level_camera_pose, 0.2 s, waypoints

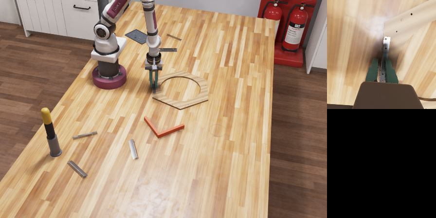R -25 1082 1399, 0 100 0, 100 0 -3, 12. Camera 1107, 1 66 75, 100 -2 0
R494770600500600500600500497012

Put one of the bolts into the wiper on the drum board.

R494768600500600500600500497012
